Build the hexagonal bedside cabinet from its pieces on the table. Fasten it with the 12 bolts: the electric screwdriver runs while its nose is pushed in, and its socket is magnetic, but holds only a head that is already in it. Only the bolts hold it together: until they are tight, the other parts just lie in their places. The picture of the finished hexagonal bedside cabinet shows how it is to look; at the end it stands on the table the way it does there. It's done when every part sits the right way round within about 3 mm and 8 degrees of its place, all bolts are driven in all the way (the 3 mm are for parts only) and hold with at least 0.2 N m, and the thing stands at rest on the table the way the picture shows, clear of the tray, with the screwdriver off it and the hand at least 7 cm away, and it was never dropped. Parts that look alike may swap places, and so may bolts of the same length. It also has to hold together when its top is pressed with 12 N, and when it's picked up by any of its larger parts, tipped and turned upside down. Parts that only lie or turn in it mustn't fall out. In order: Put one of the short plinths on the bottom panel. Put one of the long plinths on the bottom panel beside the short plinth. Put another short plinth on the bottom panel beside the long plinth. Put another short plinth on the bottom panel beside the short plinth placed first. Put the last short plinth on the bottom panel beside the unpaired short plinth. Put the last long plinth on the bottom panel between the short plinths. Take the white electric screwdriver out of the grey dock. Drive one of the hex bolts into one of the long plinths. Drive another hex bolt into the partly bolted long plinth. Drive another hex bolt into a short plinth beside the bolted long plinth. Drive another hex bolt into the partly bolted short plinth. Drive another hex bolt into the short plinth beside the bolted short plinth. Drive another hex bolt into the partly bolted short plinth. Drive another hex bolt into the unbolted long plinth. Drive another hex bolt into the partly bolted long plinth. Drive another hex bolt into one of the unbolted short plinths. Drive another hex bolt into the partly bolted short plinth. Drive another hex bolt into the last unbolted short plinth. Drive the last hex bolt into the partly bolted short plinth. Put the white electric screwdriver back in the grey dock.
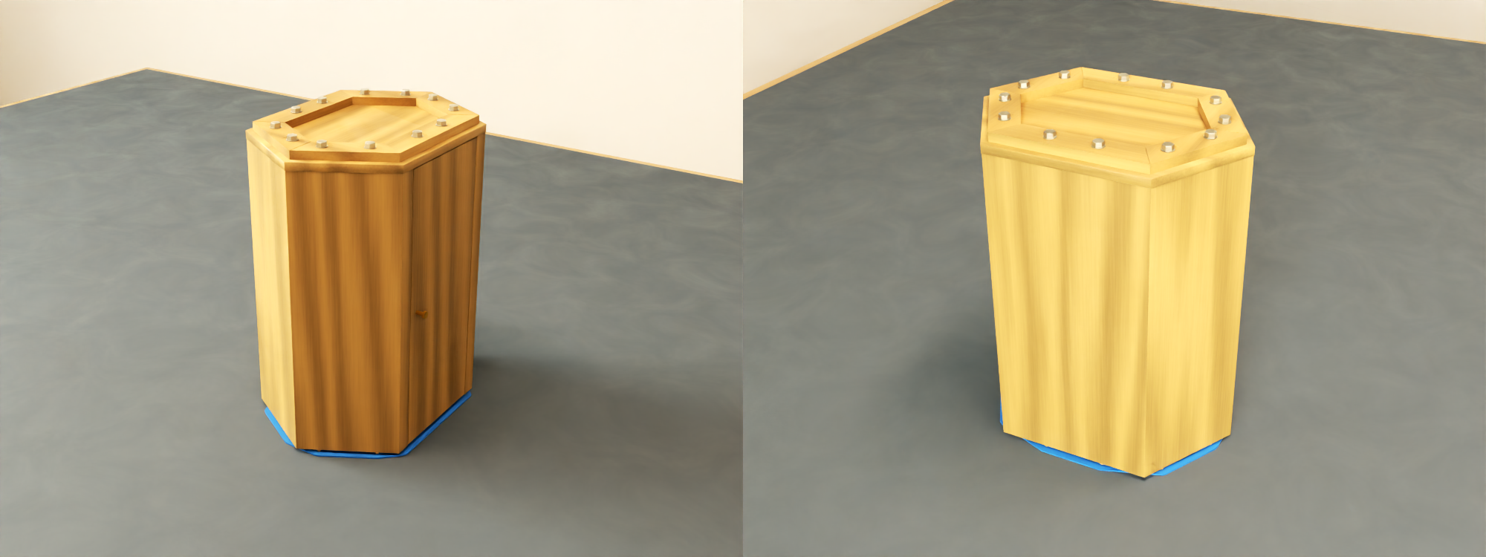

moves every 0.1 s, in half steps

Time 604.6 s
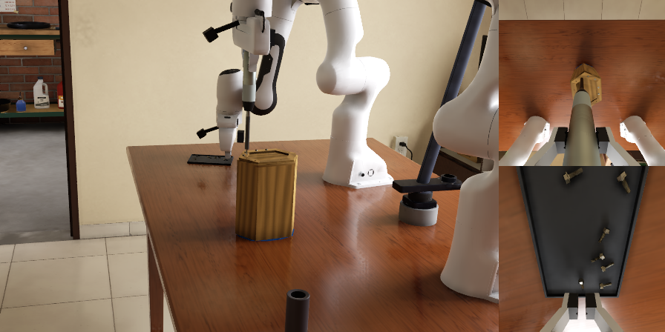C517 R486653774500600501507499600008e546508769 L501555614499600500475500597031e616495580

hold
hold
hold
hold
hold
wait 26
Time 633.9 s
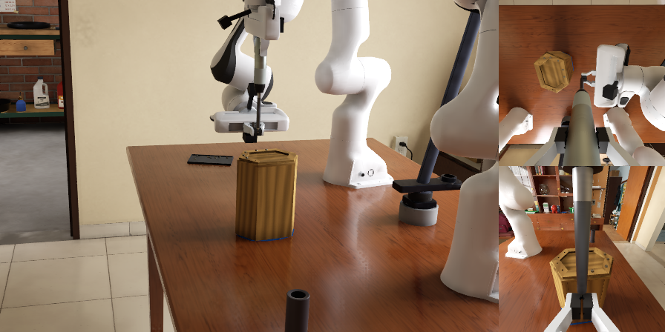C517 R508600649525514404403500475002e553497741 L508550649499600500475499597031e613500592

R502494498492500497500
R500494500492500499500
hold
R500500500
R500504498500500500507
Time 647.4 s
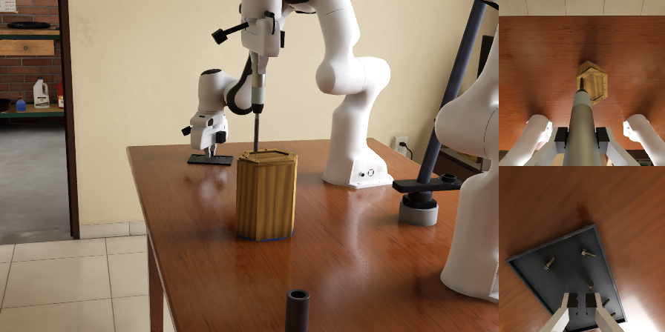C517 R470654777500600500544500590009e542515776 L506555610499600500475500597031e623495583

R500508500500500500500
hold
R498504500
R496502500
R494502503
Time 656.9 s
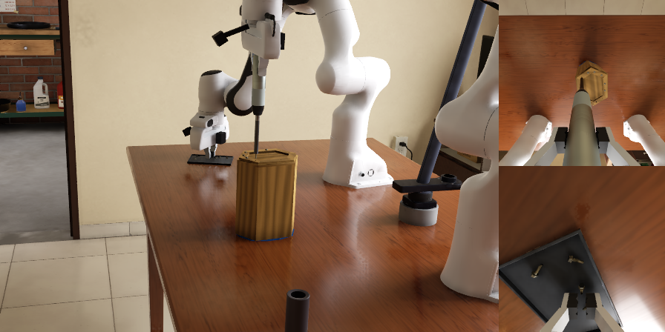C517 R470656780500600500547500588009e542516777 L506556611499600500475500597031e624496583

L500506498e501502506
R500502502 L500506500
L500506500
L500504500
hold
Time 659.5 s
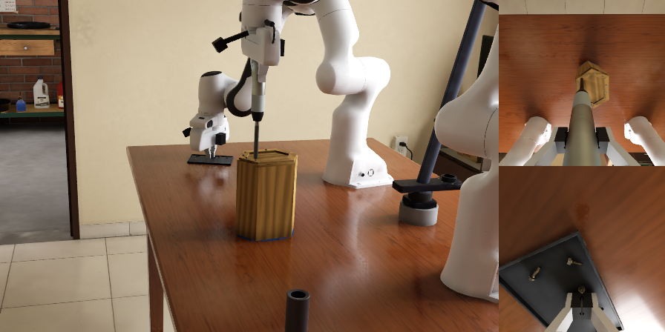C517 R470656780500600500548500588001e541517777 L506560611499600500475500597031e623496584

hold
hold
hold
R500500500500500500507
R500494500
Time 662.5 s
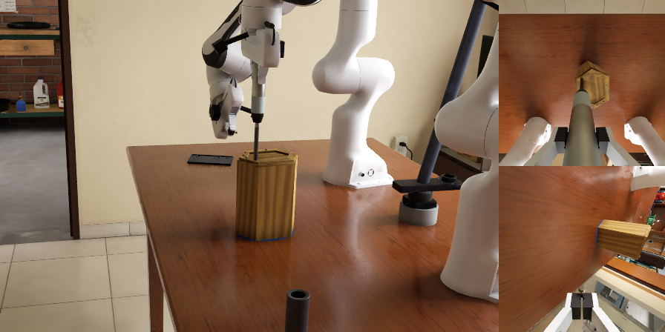C517 R490616710520561424521421442002e559495738 L506561610499600500475499597031e623496584

R517480430486534445500 L500506500
R517480430488530445500
R519480432488528445500 L500506500
R521480430490526443500
R519480432490524441500e490504523
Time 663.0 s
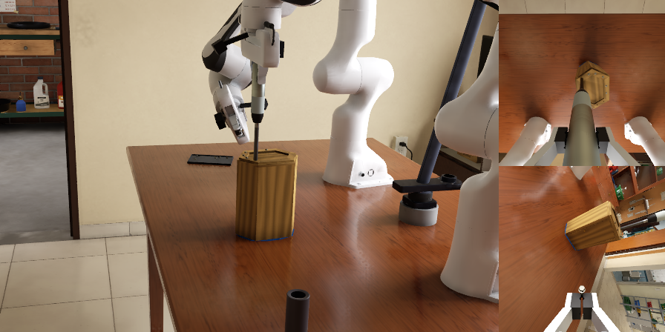C517 R495611692523542412463420452002e558495738 L506561610499600500475500597031e623496583

R520478436490522441500 L502506500
R520476438490520439500 L502508500
R520478436490518439500
R520480436490514439500
R522484436490512439500e469518549
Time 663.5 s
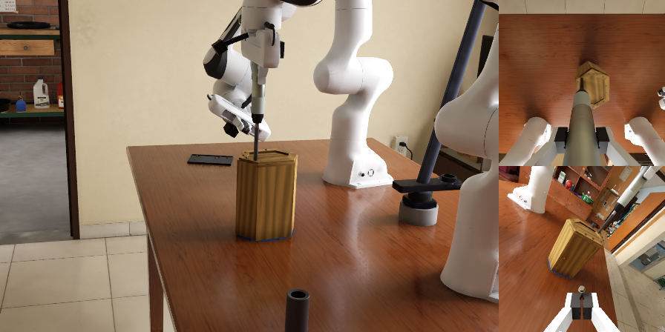C517 R501605674525521405418452468002e555497744 L506561611499600500475500597031e623496584

R522486436492508437500
R520486436492506437500
R516488438493504448500
R514492440494502464500
R511496451498502480500
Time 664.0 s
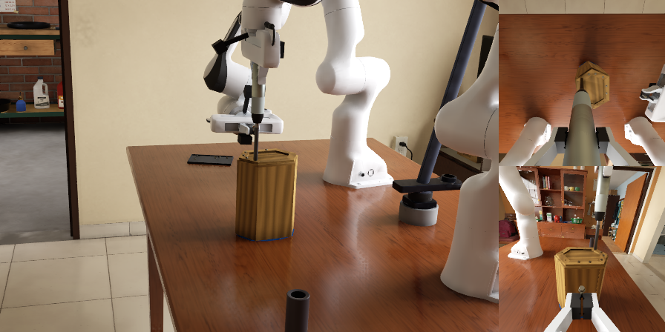C517 R505602658526502403403496474002e544504754 L506561611499600500475500597031e623496584

R509500467
R507502485
hold
R500500500
hold
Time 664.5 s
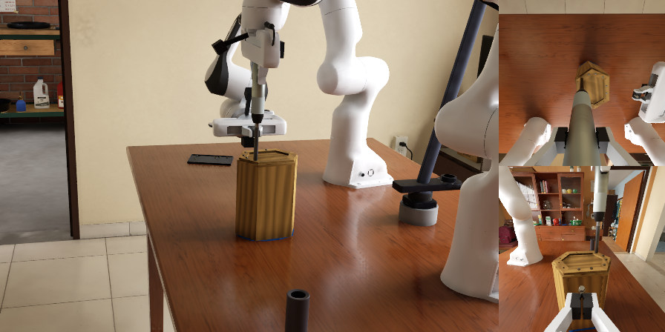C517 R507602653525501403403500475002e542504753 L506561610499600500475500597031e623496584

hold
hold
hold
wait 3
L500500500
L500490500
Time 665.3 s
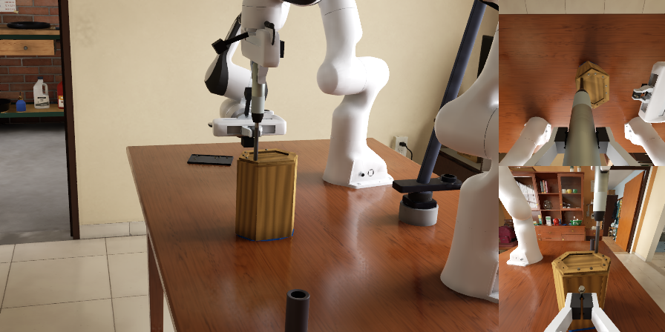C517 R507602653525501403403499475002e542504753 L506560611499600500475500597031e623496584

L502476498
L502460500
L503454506
L504460516
L506468536
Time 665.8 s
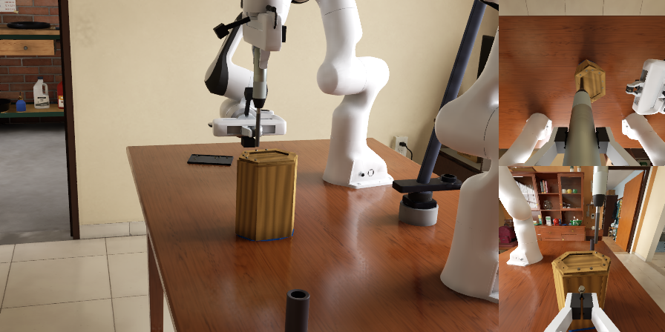C517 R507602653525501403403499475002e542504753 L507551613499600500475500597031e624496584

L508476556e494502505
L510488577
L508498596
L506506602
L506506600502500500500e459502494
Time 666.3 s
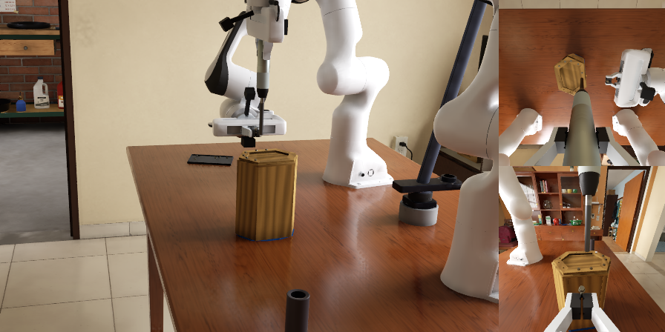C517 R507602653525501403403499475002e542504753 L509550635499600499475500597031e618495582

L500500584e477512532
L493496569
L488498545
L491502529
L493502515
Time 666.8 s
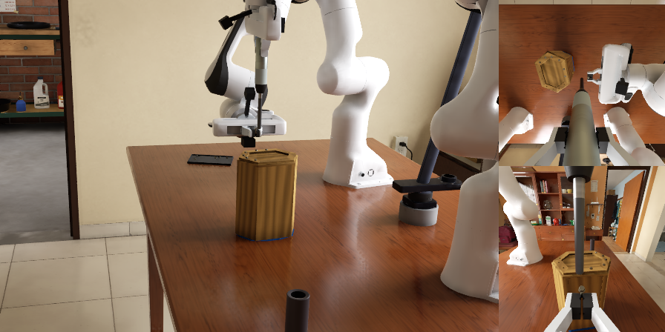C517 R507602653525501403403499475002e542504753 L508551649500600500475500597031e614500592

hold
hold
hold
hold
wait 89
R502502496504500502500
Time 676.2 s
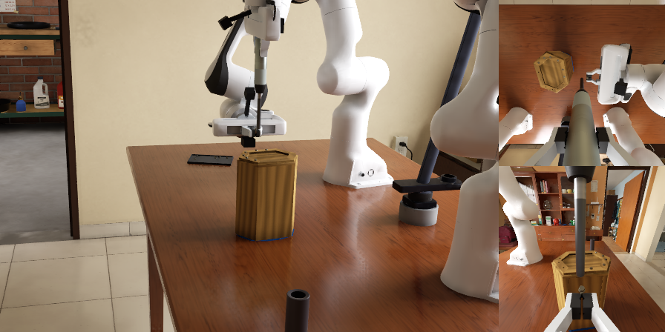C517 R507602653525501403403499475002e542504753 L508551649499600500475500597031e614500593

R505504489512500503500
R509504485519500504500e532476463
R509502485521500506500
R505498489515500505500
R501496494
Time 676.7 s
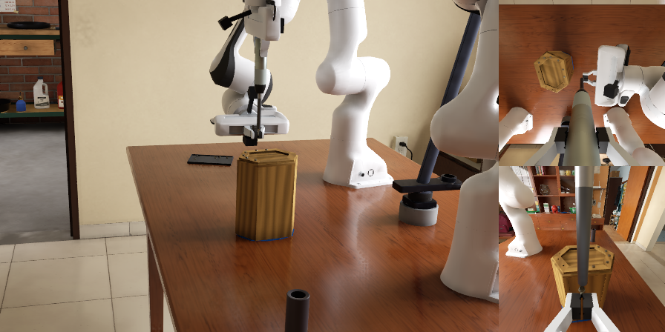C517 R508602650525514404403499475002e550498744 L508551649500600500475500597031e614500593

R500492500
R500492500500500500500
R500492500
R498492498
R500492498498500500500
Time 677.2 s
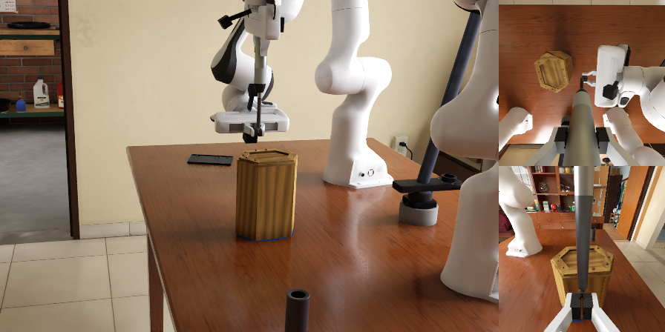C517 R508601650525516404403499475002e553497741 L508550649499600500475499597031e614500593

R498490498494500499500
R500490498492500497507
R500490496490500497500
hold
hold
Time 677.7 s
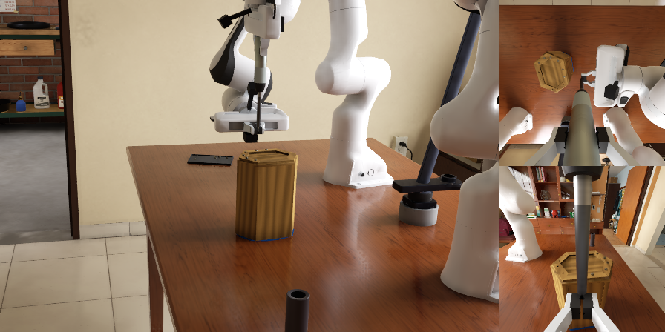C517 R508599649525510404403499475002e551498744 L508550649499600501475499597031e614500592

R502498500
R502502500
R500504500
R500504500
hold
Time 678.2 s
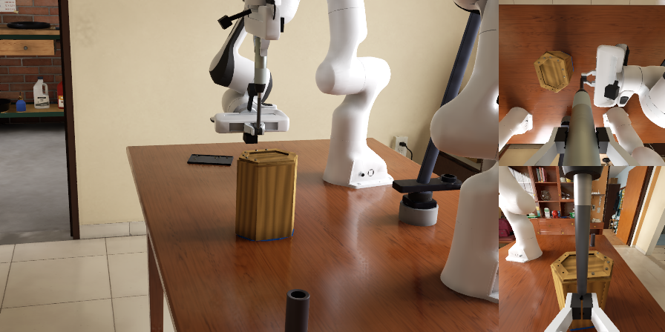C517 R508600649525510404403499475002e550499745 L508550649499600501475499597031e614500592

hold
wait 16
R500500500500500500514
R500500500500500500508
hold
R500498500
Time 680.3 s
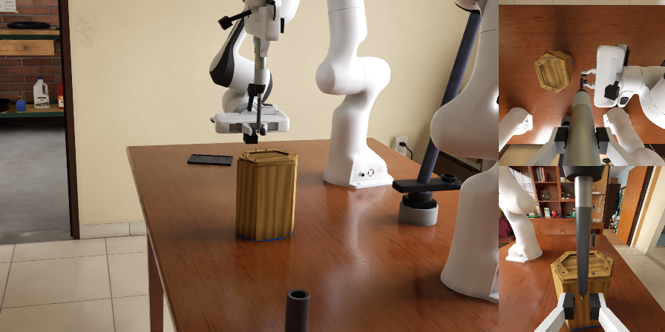C517 R508600649525510404403499475010e549499745 L508551649499600500475500597031e614500593

R500500500500500500497
R500500500
hold
hold
R498500504500500500497
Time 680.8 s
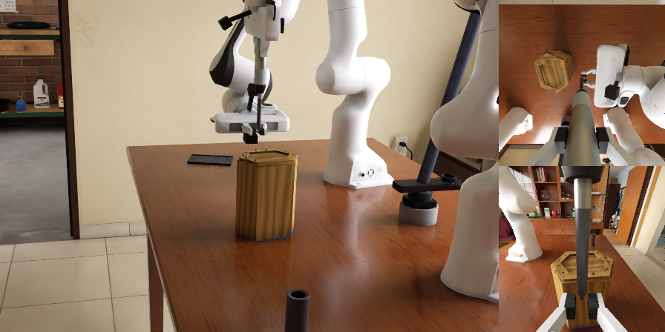C517 R508600649525510404403499475013e550499745 L508551649499600500475500597031e614500593

R495500511
R492500525 L500498496
R488500543502500500500 L501500488
R480504560510500501500 L503502474
R471512575520500504500e543482466 L508504457
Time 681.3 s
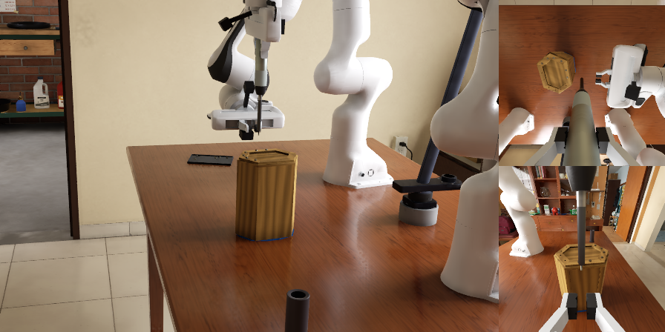C517 R505601660524515404403500475010e554497743 L508551645499600500475500597031e614499590

R468518584527500505500e534488482 L510506443e513478444
R470522581527500505500 L511510433e534488477
R473522573525500506500 L513508428
R472524577525500506500 L514504418
R465526588529500505500 L515506404
